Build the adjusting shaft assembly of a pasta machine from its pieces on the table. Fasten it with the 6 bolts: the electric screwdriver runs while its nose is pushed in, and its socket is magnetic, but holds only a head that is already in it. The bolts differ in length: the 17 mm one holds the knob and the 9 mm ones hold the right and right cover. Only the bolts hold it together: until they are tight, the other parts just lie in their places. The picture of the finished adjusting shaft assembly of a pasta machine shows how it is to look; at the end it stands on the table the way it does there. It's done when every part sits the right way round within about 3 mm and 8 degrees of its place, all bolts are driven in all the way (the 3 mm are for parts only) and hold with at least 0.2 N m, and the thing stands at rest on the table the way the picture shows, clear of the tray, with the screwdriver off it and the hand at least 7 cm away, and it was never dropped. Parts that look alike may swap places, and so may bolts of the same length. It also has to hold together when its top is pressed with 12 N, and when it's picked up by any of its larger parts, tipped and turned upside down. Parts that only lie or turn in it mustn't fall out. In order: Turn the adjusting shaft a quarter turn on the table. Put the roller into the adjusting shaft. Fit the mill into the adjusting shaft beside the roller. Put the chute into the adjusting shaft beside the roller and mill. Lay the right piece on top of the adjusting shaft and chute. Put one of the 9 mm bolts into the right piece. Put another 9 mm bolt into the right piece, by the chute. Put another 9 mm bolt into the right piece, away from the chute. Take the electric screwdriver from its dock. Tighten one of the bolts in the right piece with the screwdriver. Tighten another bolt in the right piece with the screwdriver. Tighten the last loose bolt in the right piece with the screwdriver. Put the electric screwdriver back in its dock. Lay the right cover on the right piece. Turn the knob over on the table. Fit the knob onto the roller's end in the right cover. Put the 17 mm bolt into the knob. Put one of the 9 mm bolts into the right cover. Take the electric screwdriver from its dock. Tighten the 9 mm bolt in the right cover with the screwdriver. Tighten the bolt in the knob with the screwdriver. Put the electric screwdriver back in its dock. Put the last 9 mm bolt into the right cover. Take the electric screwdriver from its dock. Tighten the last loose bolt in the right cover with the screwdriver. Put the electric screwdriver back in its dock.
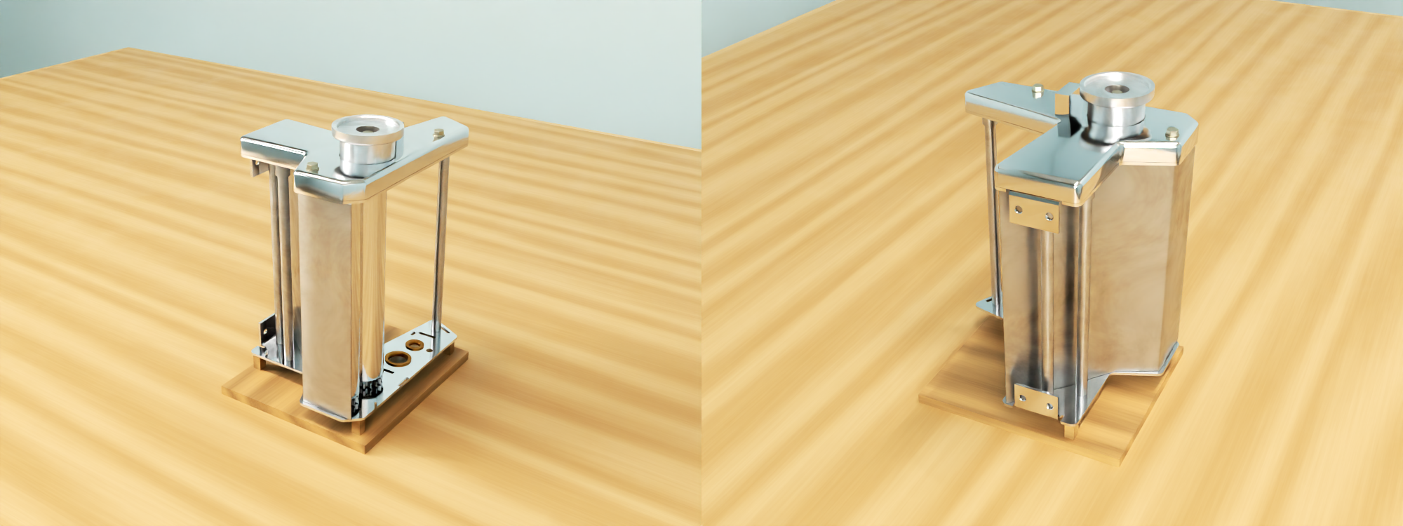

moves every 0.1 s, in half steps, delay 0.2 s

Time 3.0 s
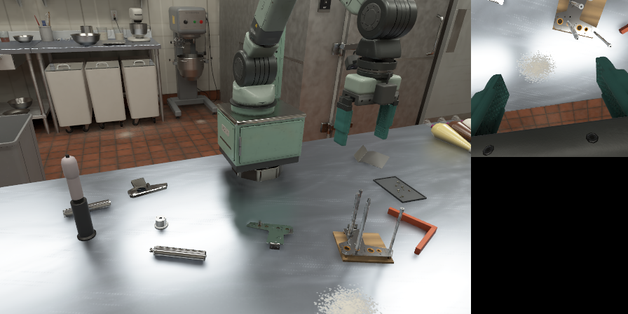C526 R568563402500600500594500535094e538471470

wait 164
R500502500500500500460
R501504502500500500460
R504510502501498502460
R508522501505494503500
R517538501508490504500
R524554503511486507500
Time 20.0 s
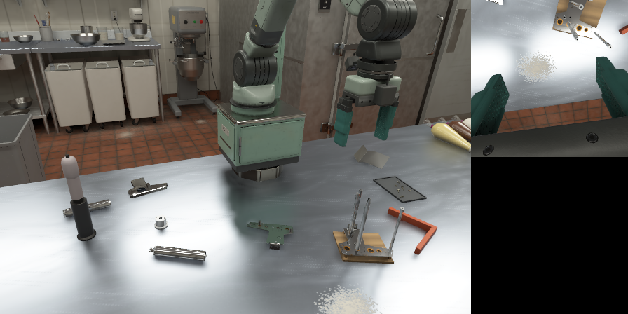C526 R568564402499600501593500536094e538471470

R529564504512482508460
R535572504515478508466
R534576506516478507500
R529572507514480507500
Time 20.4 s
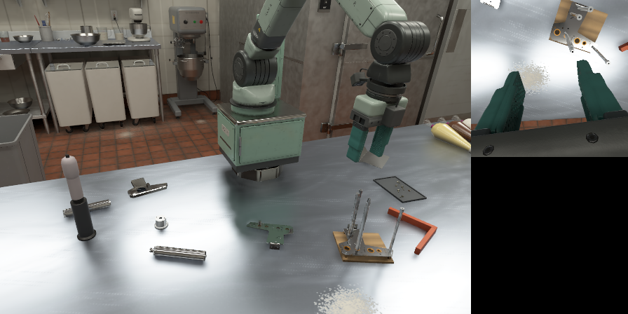C526 R573574402494600508589501545054e543478462

R522560507511484507500
R518546506508488504500
R510530502505492503500
R504516502
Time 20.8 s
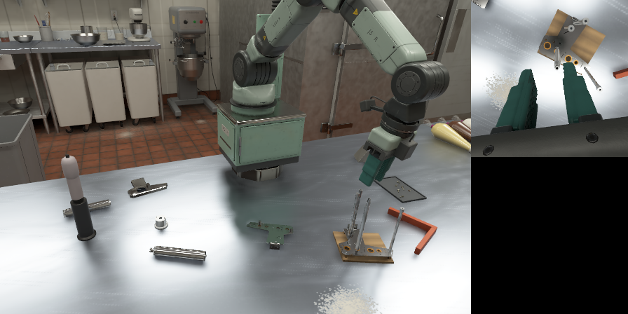C526 R579590404487598517582501558030e551489453

R503508500
hold
hold
hold
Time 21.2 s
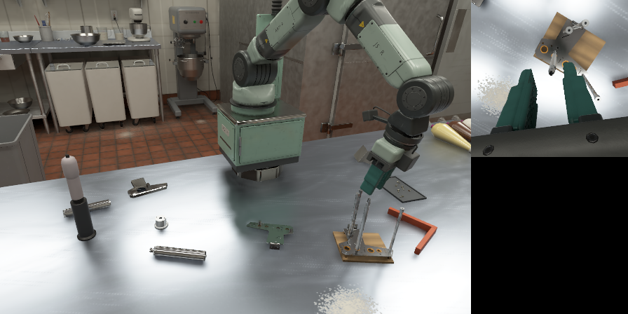C526 R581594404485597519579500561030e553493451

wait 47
R500504500
R502512499
R502522496
R503532495
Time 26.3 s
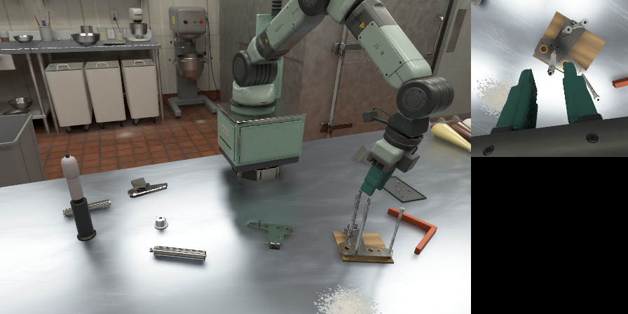C526 R581595404485597519579500561030e553493451

R503540497
R503544500
R498546504
R494542505
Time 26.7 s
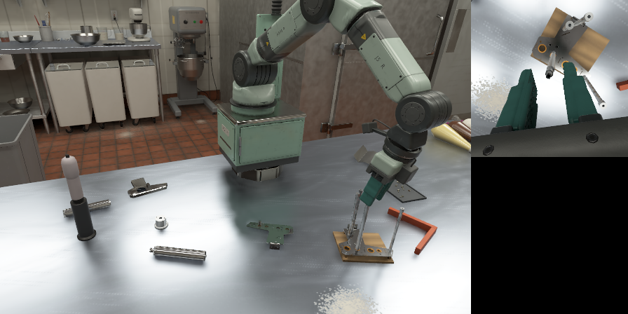C526 R582602403485597519579500561030e554497449

R492538506
R494532505
R497528505
R498522504
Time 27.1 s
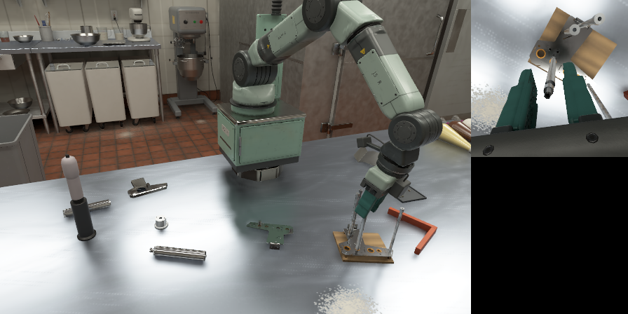C526 R580611405485597519579500561030e556501447

R500516503
R498510501
hold
hold
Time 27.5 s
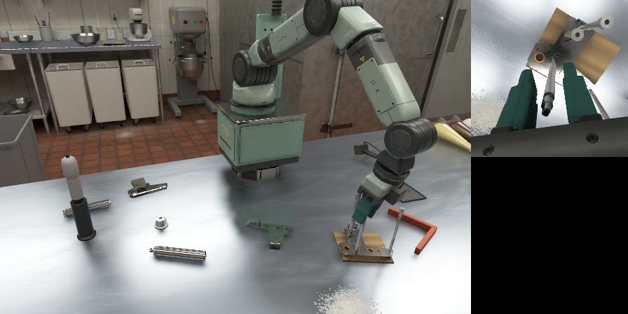C526 R580615405485597519579500561030e556503446

R500500500500500500470
hold
hold
hold
hold
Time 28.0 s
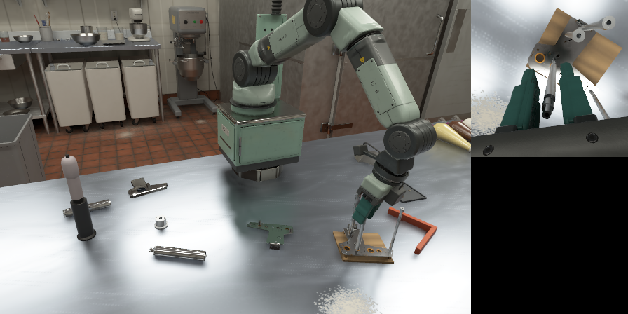C526 R580616405485597519579500561018e556503445

hold
hold
hold
hold
hold
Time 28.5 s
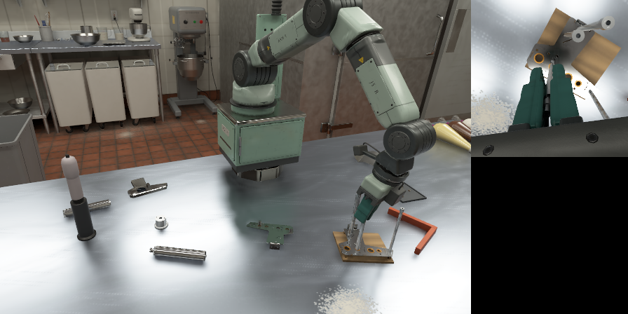C526 R580616405486597520579499561010e556503445

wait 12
R500498500
R500494500
R500492500498502501500
R498488501500508500500
R495488504500516500500
R492488506500524500500
R492490509502528499500
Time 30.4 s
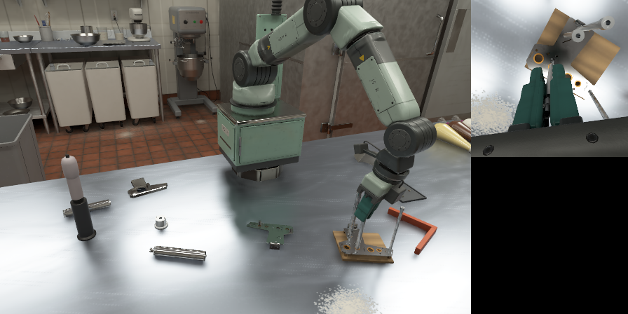C526 R580614406485597519581500559009e556502446

R491494511502534499500
R489498512500538500500
R489498512500536500500
R491498511502536499500
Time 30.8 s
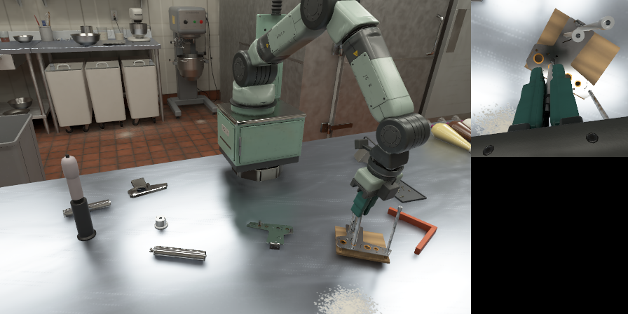C526 R578613408490597522592500540009e554500447

R491498511502538499500
R489498512500538500500
R488498510500538500500
R486498512500538500500
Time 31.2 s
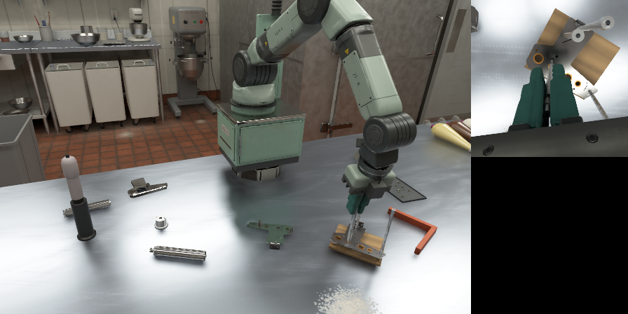C526 R576613410497597524599500513009e552497447

R488498510500536500500
R491498511500536500500
R489498509502538499500
R488498510502538499500
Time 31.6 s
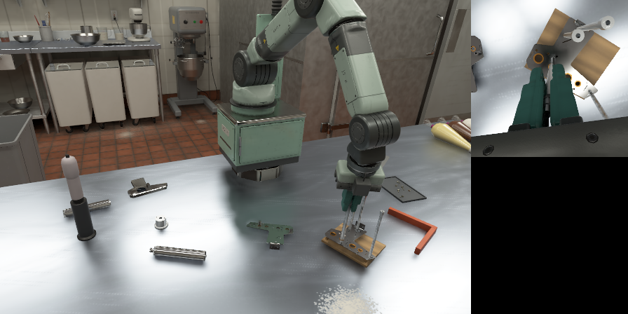C526 R573613413503597523599501485009e550494449

R488498510500538500500
R489496512500536500500
R488496510500536500500
R488498508500536500500
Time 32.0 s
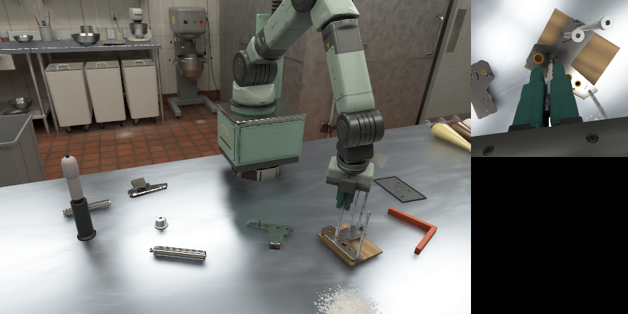C526 R571613415509597522591501458009e548492450

R489500509500536500500
R491502508502532499500
R492504506502524499500
R495504504500516500500
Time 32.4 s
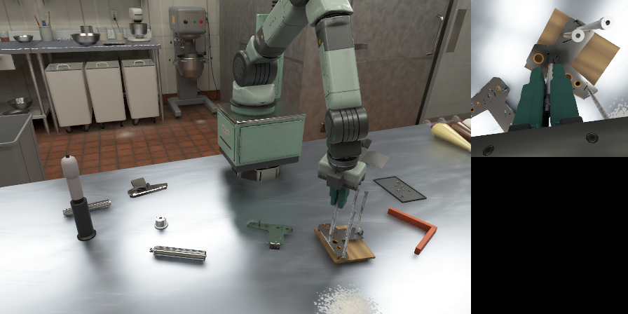C526 R568613417515597518576501435009e546489452

R498504501499508498500
R500502500
hold
R499498498500500500500
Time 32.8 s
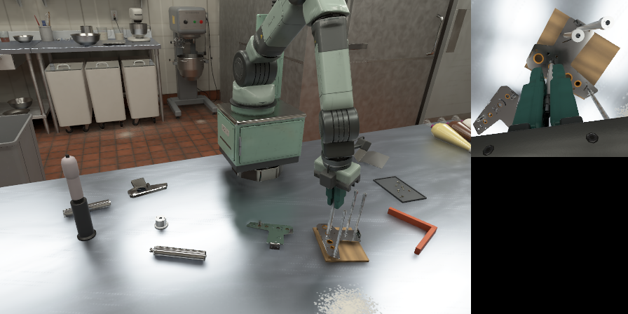C526 R567614418518597516566501425009e545489452

hold
R500498500
hold
hold
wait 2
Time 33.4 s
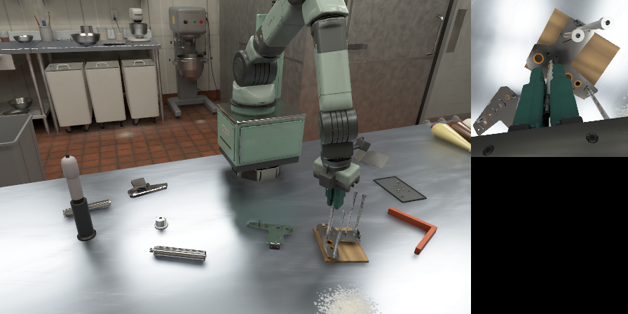C526 R567614418518597517566501425009e545489451

R500500500
R500504500
R500506500
R499506498
R500498500
hold
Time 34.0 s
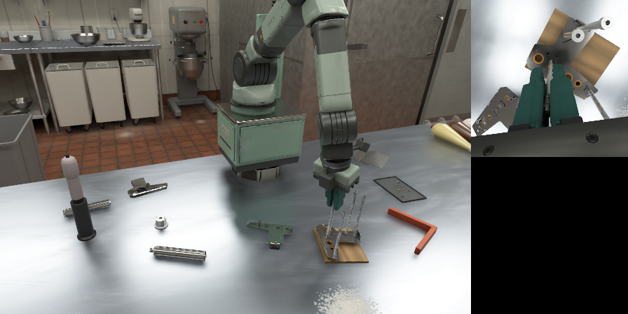C526 R567615418518597516566500425009e545489451

hold
hold
hold
hold
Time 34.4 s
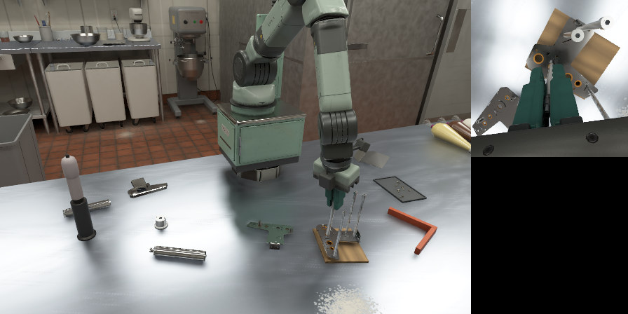C526 R567615418518597516566501425009e545489451

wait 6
R502500499500500500520
hold
hold
hold
hold
hold
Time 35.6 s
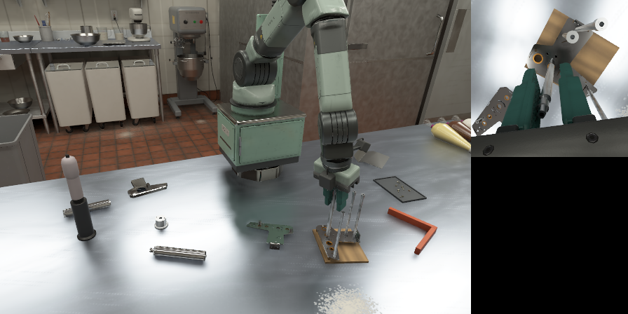C526 R567615418518597516566501425030e545489451

hold
R500494500
R500484500
R500472500
R498464501
R498452501
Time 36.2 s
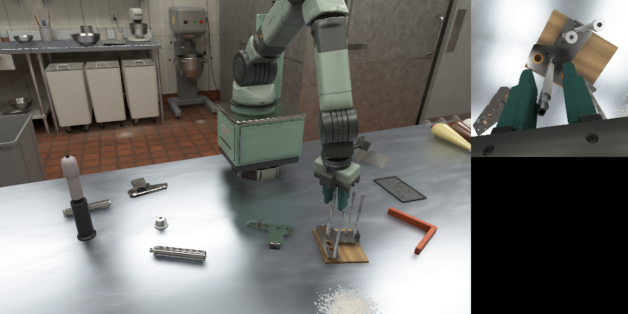C526 R567613418518597516566500425029e545488452

R500446503
R501448502
R501458502
R500470500
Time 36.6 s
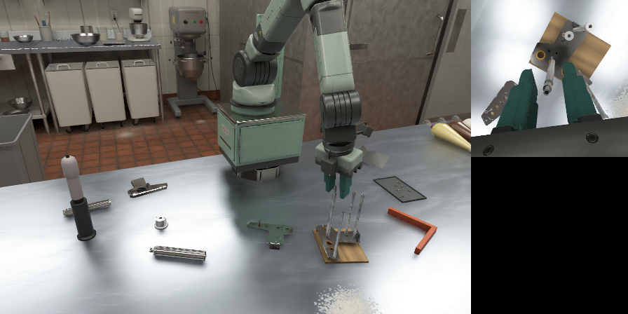C526 R567604418518597516566500425029e544482457

R499480498
R500490500
hold
hold
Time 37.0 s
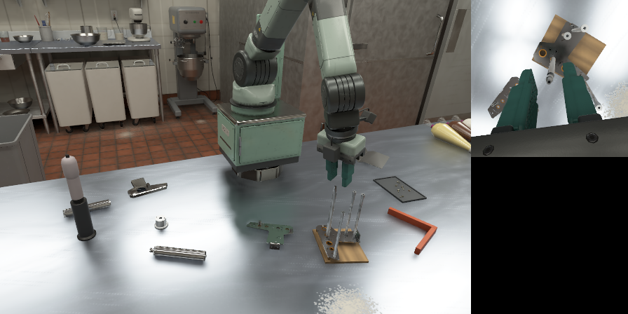C526 R567597418518597516566501425029e543479461

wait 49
R499500498500500500514
R496500498
R486500499
R470500499501502502500
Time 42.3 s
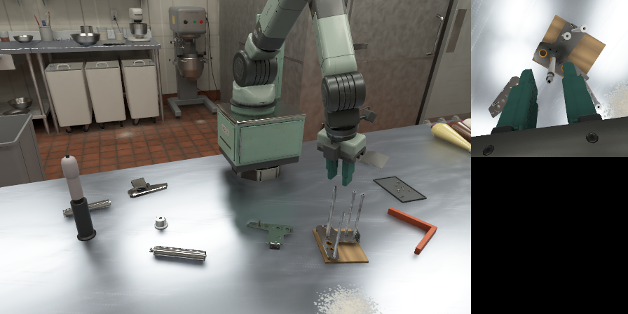C526 R567596418518597516566501425029e543478461

R452500499
R431502499503502503500
R414502497503504503500
R406504501503504503500
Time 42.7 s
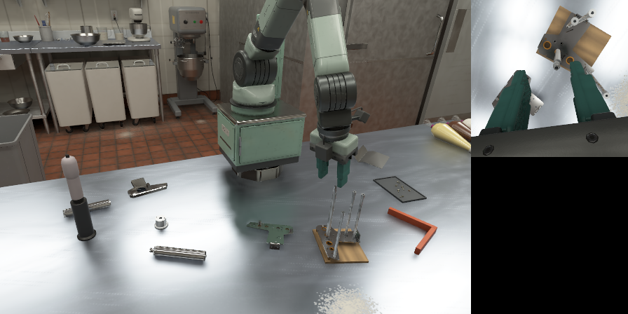C526 R561596418517597517566501425043e540478461

R400506503504504505500
R403512503504504505500
R403518506504504505500
R404520508503504503500
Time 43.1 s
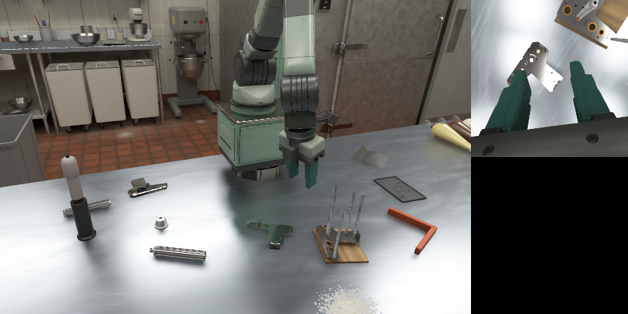C526 R541597418515597518563505423043e532477459

R403520509503504503500
R404518511501504504500
R401516513501504504500
R404518513501504504500
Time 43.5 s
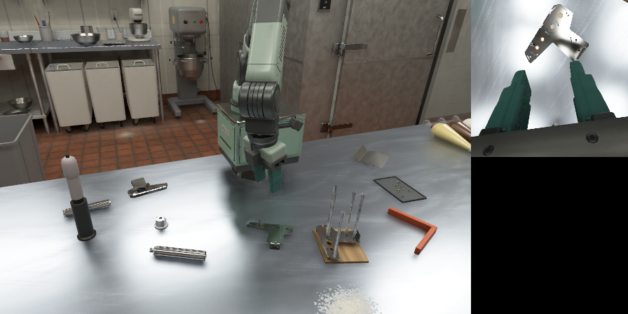C526 R521601419514597520561508421043e524479456

R405520515
R406518516500504503500
R406518519500504503500
R405516521498504504500
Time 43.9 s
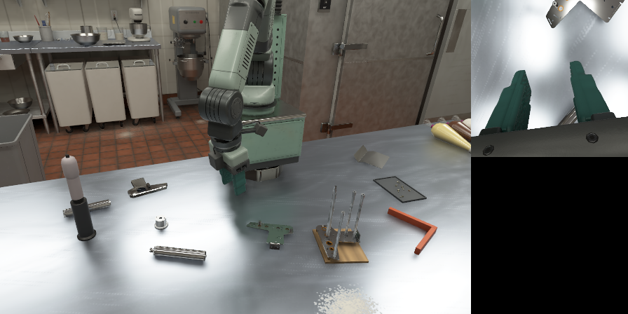C526 R500605422512597521558510419043e514482453

R403514522497504503500
R403516525497504503500
R407518526497504503500
R407516526495504504500
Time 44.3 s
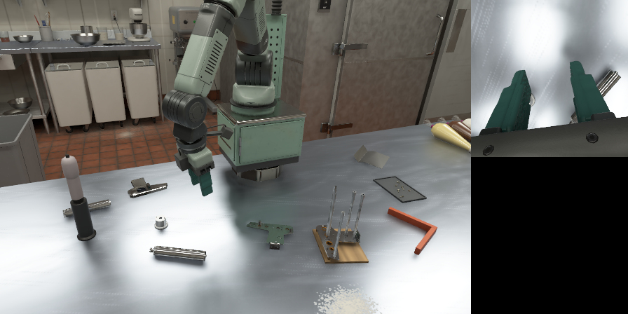C526 R479609427511598519556510417043e503485452

R408516528495504504500
R407516526495504504500
R403518527495504504500
R407518529494504505500
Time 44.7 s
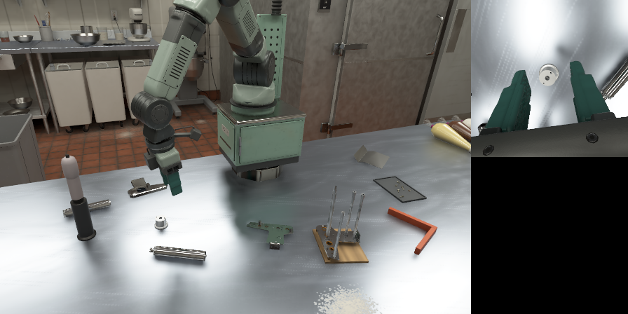C526 R459612432510598516553508416043e491488453

R411518531494502505500
R409518535494502505500
R413518537491504505500
R412518538491504505500
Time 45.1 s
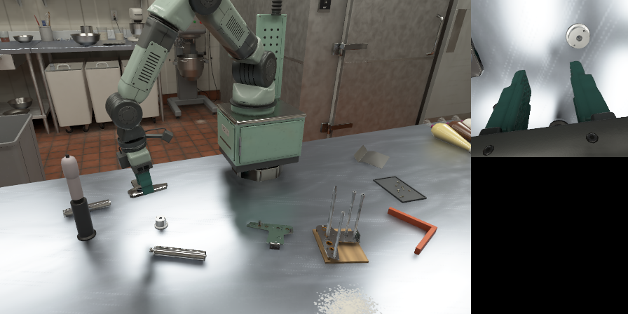C526 R439616439507599512550506414043e478493456

R410518537492504506500
R413518537492504506500
R423516533492502506500
R438512529494502505500
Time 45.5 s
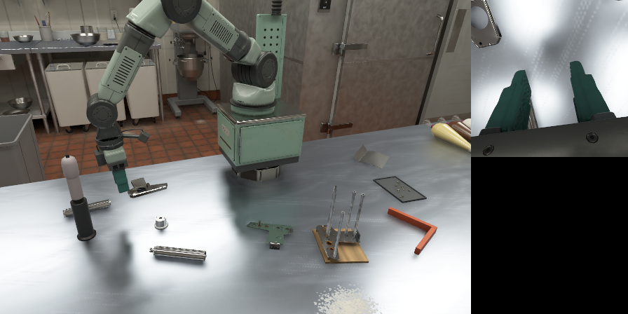C526 R420620447504600506548503412043e465498462

R459508519495502504500
R476504512
R487500506
R497500503498500501500
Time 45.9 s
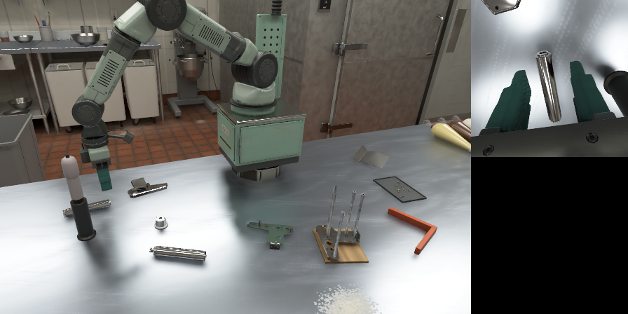C526 R406623453501600501546500411043e456502468

hold
R500500500
hold
hold
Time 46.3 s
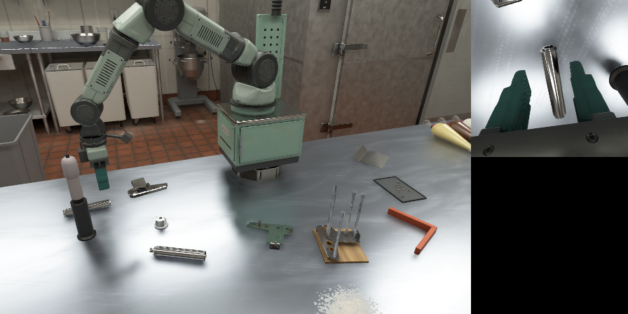C526 R405623454500600500546500411043e455502469

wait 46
R500504500
R500512500
R501526502500502500500
R500538503
R498548501500502500500
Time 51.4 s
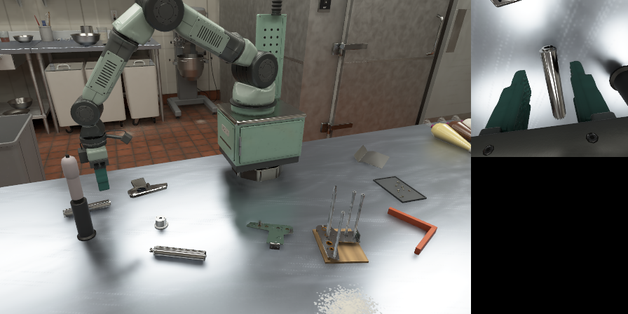C526 R405624454500600500546500411043e455503468

R498554501
R500552500500502500500
R501544502
R501534502
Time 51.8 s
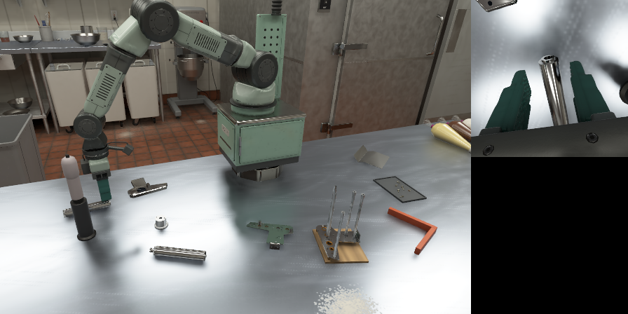C526 R405634454500600500545500411043e451510467

R498524501
R500516500
hold
hold
